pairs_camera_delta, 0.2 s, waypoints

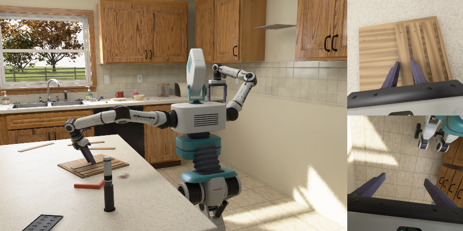R 338 -112 2410, 1 99 16, -93 7 -36, 128. L -489 273 1837, 32 84 43, 70 10 -71, 37. Base. Camera 594, -1 -99 -16

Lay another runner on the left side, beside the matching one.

R: position x=+0 y=+0 z=+0 | L: position x=+0 y=+4 z=+0 grip=-36 | base forward=+0 left=+0 turn_left=+0.0
